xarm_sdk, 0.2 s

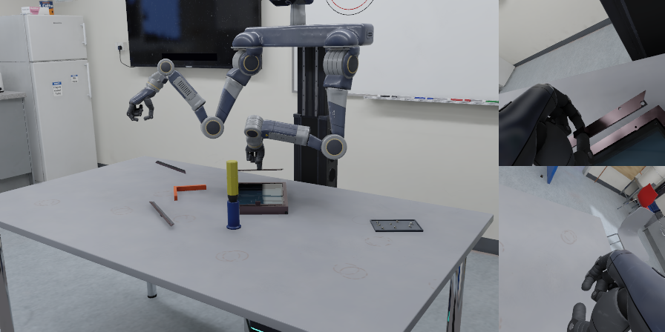R 426 -487 283, 0 1 -100, 82 -57 0, 9, tips 17 30 106, 18 64 108, 6 43 74, -10 41 65, -22 39 59. L 168 -97 80, -5 -4 -100, 83 55 -6, 0, tips 18 -35 106, 19 -54 108, 6 -44 69, -10 -41 62, -22 -40 56. Base. Camera 1801 1063 602, -78 -58 -24, -59 81 -2
right.set_servo_cartesian([425.5, -487.5, 283.0, -179.8, -0.4, 55.5])
right.set_gripper_position(76)
right.move_thumb(17.5, 30.1, 106.0)
right.move_index(17.7, 64.1, 107.8)
right.move_middle(6.3, 43.0, 73.9)
right.move_ring(-9.9, 40.7, 65.4)
right.move_little(-21.6, 39.2, 59.1)
left.set_servo_cartesian([168.2, -97.4, 80.1, -176.4, 0.3, 123.5])
left.set_gripper_position(0)
left.move_thumb(17.5, -34.7, 106.1)
left.move_index(18.8, -54.0, 108.1)
left.move_middle(6.4, -43.7, 69.4)
left.move_ring(-9.7, -41.1, 61.9)
left.move_little(-21.5, -40.1, 55.7)
base.move(0.0, 0.0, 0.0)

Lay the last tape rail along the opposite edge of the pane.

right.set_servo_cartesian([425.6, -487.5, 282.9, -179.8, -0.4, 55.5])
right.set_gripper_position(75)
right.move_thumb(17.4, 29.8, 106.1)
right.move_index(17.2, 64.7, 107.9)
right.move_middle(6.3, 43.2, 73.4)
right.move_ring(-9.9, 40.7, 64.8)
right.move_little(-21.3, 39.7, 58.8)
left.set_servo_cartesian([171.0, -94.4, 66.9, -176.4, 0.2, 124.5])
left.move_thumb(18.1, -35.9, 105.9)
left.move_index(18.8, -51.9, 107.0)
left.move_middle(6.3, -43.7, 69.3)
left.move_ring(-9.8, -41.1, 61.8)
left.move_little(-21.4, -40.1, 55.7)
base.move(0.0, -0.1, 0.0)
